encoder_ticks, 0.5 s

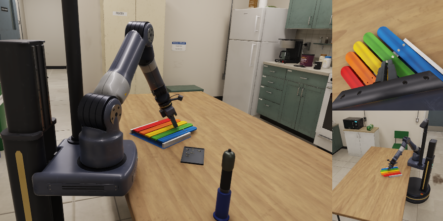R joints -67 53 82 -39 32 83, 351 478 47, 43 13 -90, 25 -97 -2, 6. Torso joints 472. Base. Camera 234 -770 522, 5 95 -30, 100 -4 4
1291,2655,2984,1604,2413,2997,6,472,0,0,2048

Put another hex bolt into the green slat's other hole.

1292,2658,2983,1602,2411,2998,0,472,0,0,2048
